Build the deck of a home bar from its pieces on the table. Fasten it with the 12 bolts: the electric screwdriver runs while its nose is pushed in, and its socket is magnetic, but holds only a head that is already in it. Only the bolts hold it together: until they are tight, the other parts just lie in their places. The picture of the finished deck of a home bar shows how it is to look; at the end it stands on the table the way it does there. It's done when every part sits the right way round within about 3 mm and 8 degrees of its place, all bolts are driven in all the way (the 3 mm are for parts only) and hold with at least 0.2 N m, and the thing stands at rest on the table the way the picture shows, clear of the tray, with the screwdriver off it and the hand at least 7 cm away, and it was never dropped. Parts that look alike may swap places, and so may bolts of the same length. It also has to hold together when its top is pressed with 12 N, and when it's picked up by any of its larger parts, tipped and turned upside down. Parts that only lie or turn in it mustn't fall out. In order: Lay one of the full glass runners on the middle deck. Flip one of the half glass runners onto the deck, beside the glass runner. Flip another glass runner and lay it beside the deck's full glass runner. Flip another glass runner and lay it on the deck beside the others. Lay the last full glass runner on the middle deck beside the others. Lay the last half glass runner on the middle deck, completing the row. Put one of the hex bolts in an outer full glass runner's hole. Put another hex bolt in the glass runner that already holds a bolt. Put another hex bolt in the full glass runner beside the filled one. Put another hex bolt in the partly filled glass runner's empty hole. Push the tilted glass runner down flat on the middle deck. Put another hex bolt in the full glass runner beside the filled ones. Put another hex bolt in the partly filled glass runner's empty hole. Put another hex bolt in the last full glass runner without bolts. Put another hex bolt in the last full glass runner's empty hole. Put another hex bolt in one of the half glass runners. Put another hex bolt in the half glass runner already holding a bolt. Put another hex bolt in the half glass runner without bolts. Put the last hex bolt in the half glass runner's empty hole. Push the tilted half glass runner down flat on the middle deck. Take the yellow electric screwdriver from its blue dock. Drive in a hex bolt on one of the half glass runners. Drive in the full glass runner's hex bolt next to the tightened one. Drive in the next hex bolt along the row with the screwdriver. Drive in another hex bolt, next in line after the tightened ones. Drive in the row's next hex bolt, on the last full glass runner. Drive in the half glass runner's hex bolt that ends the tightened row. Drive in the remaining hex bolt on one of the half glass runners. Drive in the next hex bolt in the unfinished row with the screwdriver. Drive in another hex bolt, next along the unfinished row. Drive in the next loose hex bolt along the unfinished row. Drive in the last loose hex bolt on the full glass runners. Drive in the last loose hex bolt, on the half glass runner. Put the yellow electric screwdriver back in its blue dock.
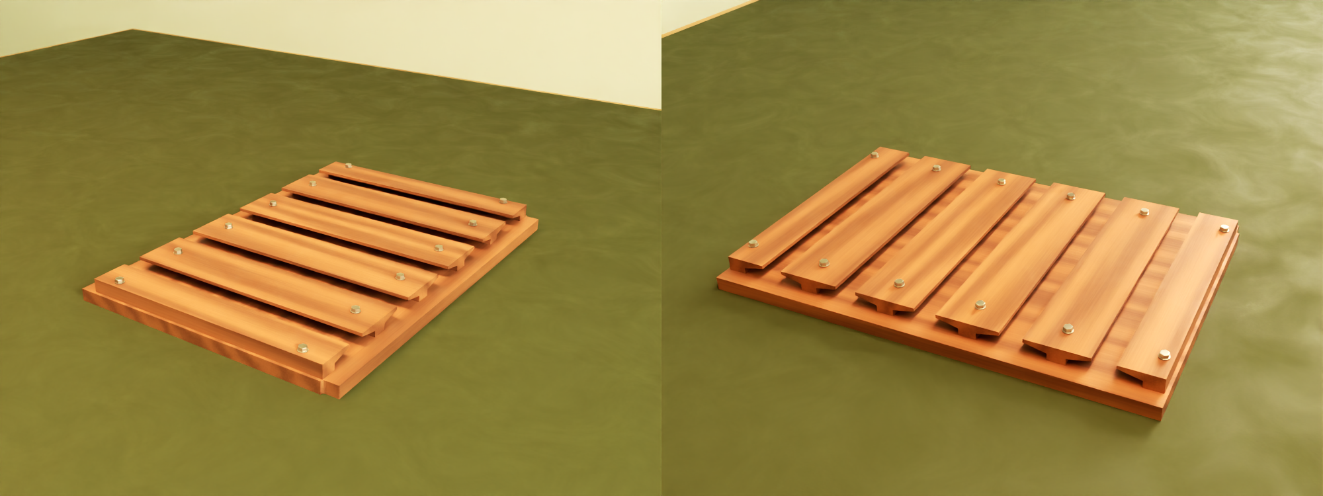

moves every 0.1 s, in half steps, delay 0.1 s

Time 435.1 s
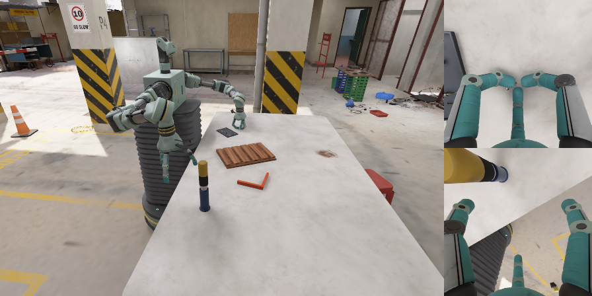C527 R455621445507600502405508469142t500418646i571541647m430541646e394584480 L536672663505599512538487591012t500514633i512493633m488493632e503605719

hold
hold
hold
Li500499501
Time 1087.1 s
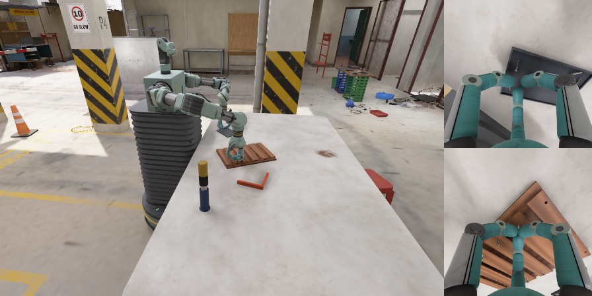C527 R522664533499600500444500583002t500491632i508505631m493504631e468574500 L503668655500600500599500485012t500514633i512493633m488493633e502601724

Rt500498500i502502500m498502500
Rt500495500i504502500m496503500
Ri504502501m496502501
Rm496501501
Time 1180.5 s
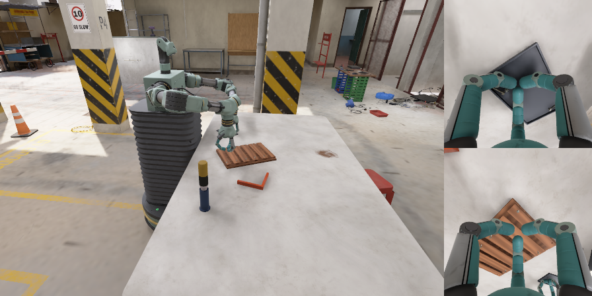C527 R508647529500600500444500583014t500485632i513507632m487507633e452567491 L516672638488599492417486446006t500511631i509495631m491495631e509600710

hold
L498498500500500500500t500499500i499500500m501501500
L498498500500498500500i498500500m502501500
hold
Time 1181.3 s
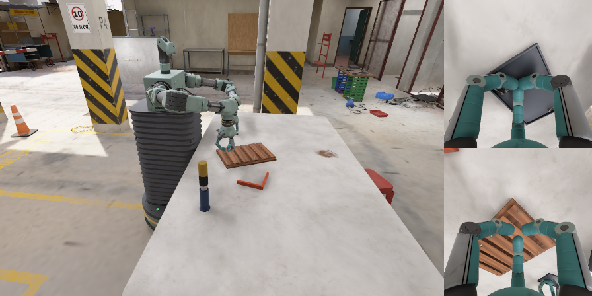C527 R508647529500600500444500583014t500485632i513507632m487507633e452567491 L516672638488599492417486445000t500508631i507496631m493496631e509600710

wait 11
L498498502
L498492502
L498478502
L498464500500494500500t500498499
L498448498498484504500
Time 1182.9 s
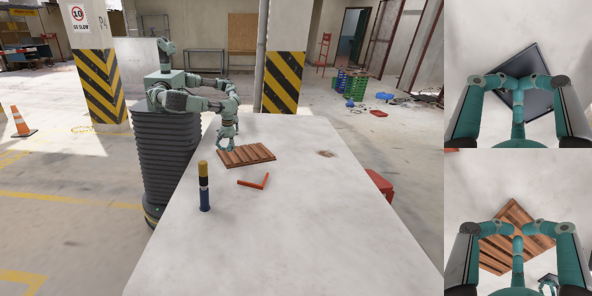C527 R508647529500600500444500583014t500485632i513507632m487507633e452567491 L516671638488599492417486445000t500508631i507496631m493496631e509600710

L498444496498468508500
L498444494498446512500
R498496506 L496454490497424518500m503502498
R499494516502500498500 L496468488499404522500
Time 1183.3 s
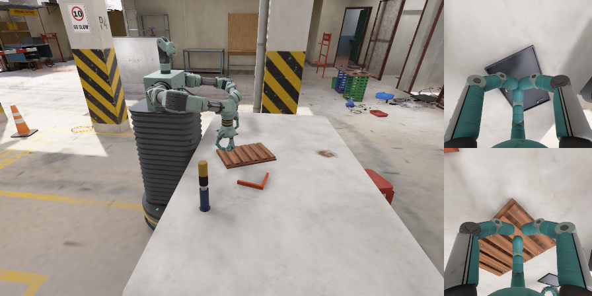C527 R508647529500600500444500583014t500485632i513507632m487507633e452567491 L516663637486598489429482432000t500508631i507496631m493496631e509597711

R501490532506500498500 L497480486499390528500
R502486556510500496500 L499486486499382532500
R503480580514500495500e523496515 L499490486501380536500
R504476604518500491500 L499490486502380540500
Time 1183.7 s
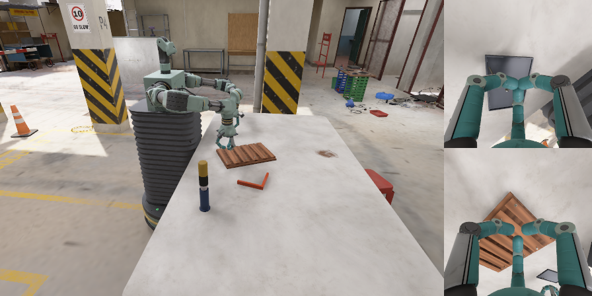C527 R509646533501600503444498583014t500485632i513507632m487507633e453567491 L516660634481596479479475405000t500508631i507496631m493496631e507601714

R505472620520500489500 L497490484504380544500
R505470628522500489500 L499490484504380546500
R503468632524500489500 L499492484506382550500
R501470634524500489500 L499492484508384554500
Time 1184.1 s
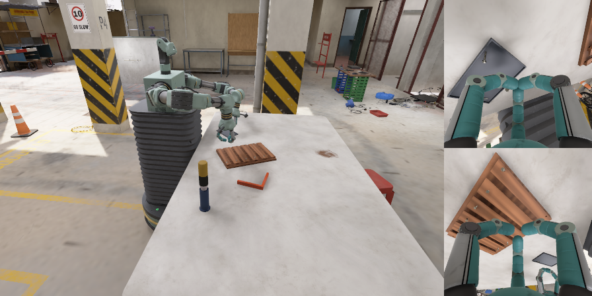C527 R510642551507599513444493583014t500485632i513507632m487507633e458567494 L516659631476591467544480413000t500508631i507496631m493496631e504608716

R499470634526500489500e545506532 L499492486510386558500
R501470632525500487500 L497492486510388562500
R501470632527500487500 L497492486512390564500
R503470632525500487500 L497492486513392569500e474556495
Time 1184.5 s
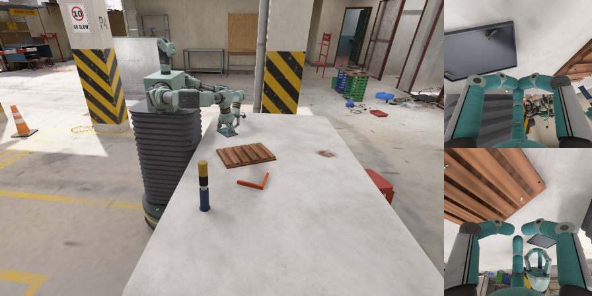C527 R511638571512596525444486581014t500485632i513507632m487507633e464568499 L516658629472585456588504453000t500508631i507496631m493496631e501616717

R503470632526500489500 L497490484513396573500
R503470632524500489500 L497492484515398575500
R505470632526500489500 L497492484517400577500
R503472634524500489500 L497492484519404581500
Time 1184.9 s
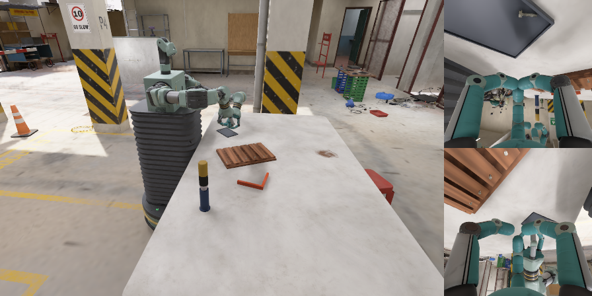C527 R512634592518591537443479579014t500485632i513507632m487507633e473569505 L515656626469578445591541506000t500508631i507496631m493496631e497624717

R503478630524500489500e560520566 L497492484519408581500
R503488622520500489500 L497492486517416575500
R506500608518500491500 L498492488514430565500
R507514588 L498492490510446550500
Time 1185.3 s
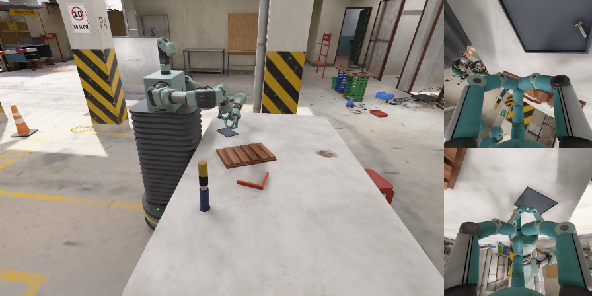C527 R513631611523585547441474577014t500485632i513507632m487507633e482571515 L515655624467570437555569548000t500508631i507496631m493496631e494631715

R509522566510500496500 L498494492507462534500
R508526544 L496496496503478520500
R505520526 L496496498
R503512514
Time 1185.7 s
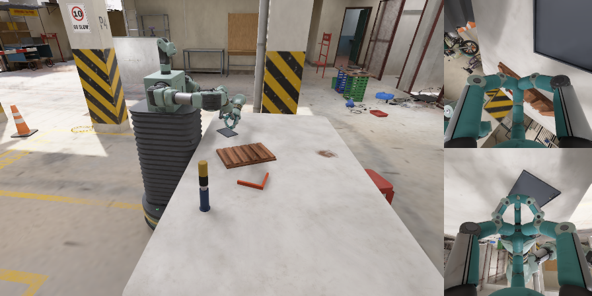C527 R515634622525582551441471575014t500485632i513507632m487507633e488576523 L515655622467566432530575559000t500508631i507496631m493496631e491634714

hold
R498502502
hold
hold
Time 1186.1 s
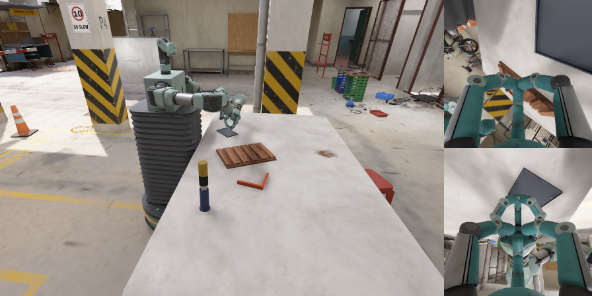C527 R515636623525582551441471575014t500485632i513507632m487507633e489578524 L515654622467566432529576559000t500508631i507496631m493496631e491635714

hold
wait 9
R496502496
R494514492
R491532486
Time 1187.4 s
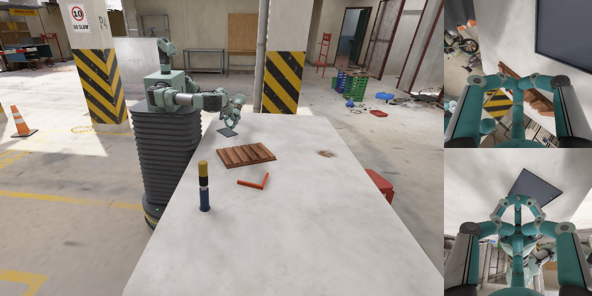C527 R515636623525582551441471575014t500485632i513507632m487507633e489578524 L515654622467566432529576559000t500508631i507496631m493496631e491635714

R487548479e493532486
R487558481498500498500
R490558488
R496552498
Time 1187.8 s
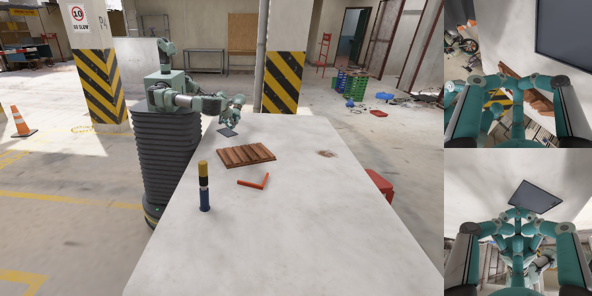C527 R514643620525582551441471575014t500485632i513507632m487507633e488582522 L515654622467566432529576559000t500508631i507496631m493496631e491635714

R500542506500500500500
R504532510
R504522510
R502514508
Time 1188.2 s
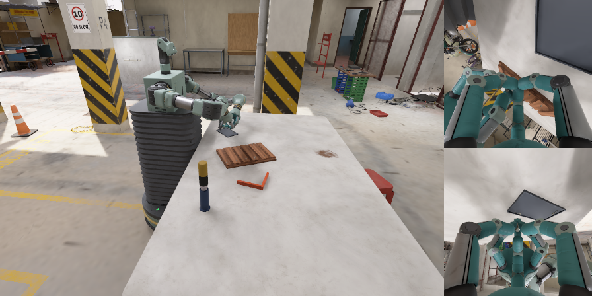C527 R514650621525582551441472575014t500485632i513507632m487507633e488588523 L515654622467566432529576559000t500508631i507496631m493496631e491635714

hold
hold
Li497501498
hold
hold
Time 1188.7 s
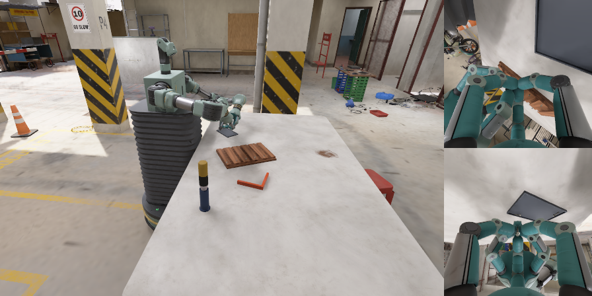C527 R515652622525582551441472575014t500485632i513507632m487507633e488589524 L515654622467566432529576559000t500508631i507497631m493496631e491635714

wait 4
Ri500501501
R498496500
hold
hold
R498496500
Ri499501500
hold
hold
Ri499501499
hold
Rt500502500i497500499m501499500
Rt500502499i497499499m502499499
Rt500504498i495497497m505497497
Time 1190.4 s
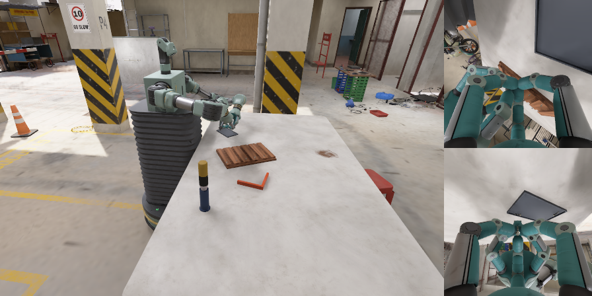C527 R515651622525582551441472575012t500486632i512507632m487507632e488589524 L515654622467566432529576559000t500508631i507497631m493496631e491635714

Rt500506497i492495495m508496495
Rt500505497m508496495
Rm505497497
Rt500502499i497499499m503499499
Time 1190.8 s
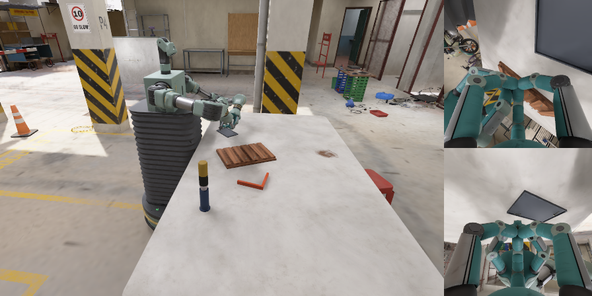C527 R515651622525582551441472575001t500490630i507504629m493504629e488589524 L515654622467566432529576559000t500508631i507497631m493497631e491635714

Rt500499501i500500501m500501501
hold
Rt500501501i498499500m501500500
hold
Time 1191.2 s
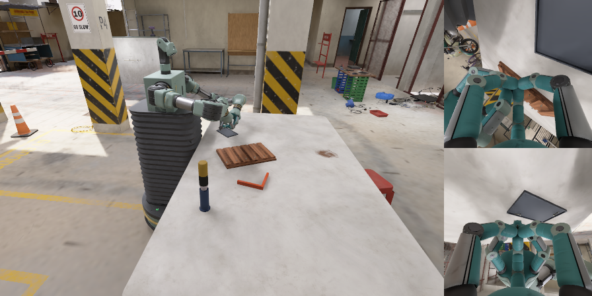C527 R515651622525582551441472575002t500490631i508504630m493504630e488589524 L515654622467566432529576559000t500508631i507497631m493497631e491635714

Rm502499499
Rt500502499
Ri497499499m503498499
hold
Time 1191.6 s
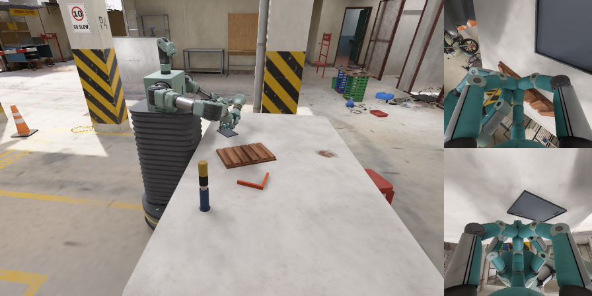C527 R515651622525582551441472575001t500491631i507504631m492504630e488589524 L515654622467566432529576559000t500508631i507497631m493497631e491635714

hold
Ri497498498
hold
hold
